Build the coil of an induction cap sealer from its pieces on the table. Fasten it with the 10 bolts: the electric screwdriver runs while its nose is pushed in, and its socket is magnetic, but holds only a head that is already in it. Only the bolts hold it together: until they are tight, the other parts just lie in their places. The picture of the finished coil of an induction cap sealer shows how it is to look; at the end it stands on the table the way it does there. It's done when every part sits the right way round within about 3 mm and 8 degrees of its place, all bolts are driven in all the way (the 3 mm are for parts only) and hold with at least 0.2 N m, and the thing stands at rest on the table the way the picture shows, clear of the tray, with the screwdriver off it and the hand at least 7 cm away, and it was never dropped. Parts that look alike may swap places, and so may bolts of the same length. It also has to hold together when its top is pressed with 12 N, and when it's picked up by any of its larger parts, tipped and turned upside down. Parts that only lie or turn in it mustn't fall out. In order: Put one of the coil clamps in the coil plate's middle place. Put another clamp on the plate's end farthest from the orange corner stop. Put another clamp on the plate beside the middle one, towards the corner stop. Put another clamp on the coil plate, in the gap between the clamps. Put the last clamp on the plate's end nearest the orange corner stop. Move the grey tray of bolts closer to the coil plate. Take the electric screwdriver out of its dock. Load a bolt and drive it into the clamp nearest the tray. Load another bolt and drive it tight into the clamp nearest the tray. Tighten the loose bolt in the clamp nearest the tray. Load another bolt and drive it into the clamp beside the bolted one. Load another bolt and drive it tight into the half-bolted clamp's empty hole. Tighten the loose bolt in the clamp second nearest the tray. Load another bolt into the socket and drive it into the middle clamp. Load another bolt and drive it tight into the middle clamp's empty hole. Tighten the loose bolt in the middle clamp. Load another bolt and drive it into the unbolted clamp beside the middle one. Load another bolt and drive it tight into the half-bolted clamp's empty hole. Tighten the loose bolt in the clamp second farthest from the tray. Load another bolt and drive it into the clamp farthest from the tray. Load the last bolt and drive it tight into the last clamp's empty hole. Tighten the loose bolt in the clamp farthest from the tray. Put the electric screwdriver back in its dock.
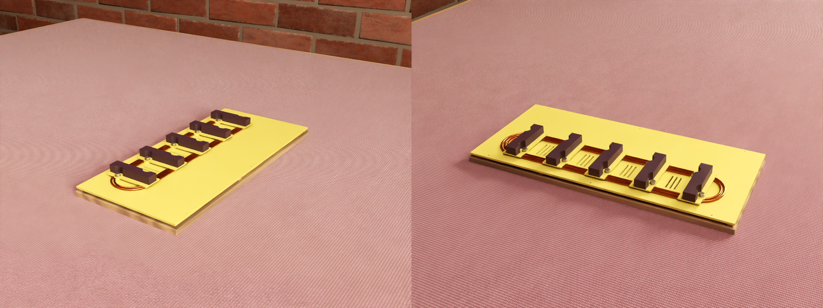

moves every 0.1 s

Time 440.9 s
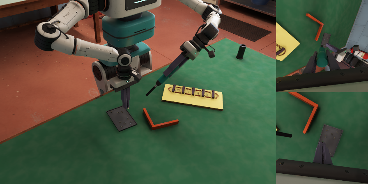C540 R494703466503600496427499432002e422609458 L538669483434570475460438432035e604631571

R503495501496456494500 L477499493
R503495502497456493500 L479499493
R503495504498455493500 L483499494
R503496504499458493500 L488499496
R503496503501464494500 L493498498
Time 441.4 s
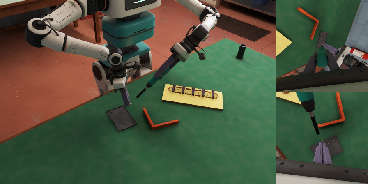C540 R495701467519598500501500400002e412607462 L528669479433570475460438432035e600632565

R502496503501471495500 L496498499
R502497502500480496500
R501499501500488498500
R500500500
hold
